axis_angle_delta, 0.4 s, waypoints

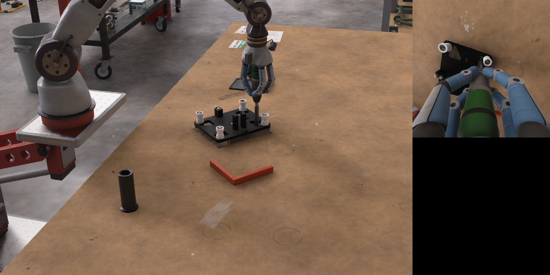R 837 224 144, 0 0 -100, 92 -38 0, 4, tips 21 -10 144, 18 10 145, -18 3 145, -18 -7 146. Base. Camera 1271 -1524 928, -29 84 -46, 95 31 -4

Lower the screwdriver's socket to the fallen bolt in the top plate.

position: 0.0 0.0 0.1; gripper: 0.0; thumb: -0.3 2.1 -1.2; index: 0.0 -3.3 -2.2; middle: 0.0 -3.1 -2.3; ring: 0.0 3.3 -2.3
base: 0.0 0.0 0.0
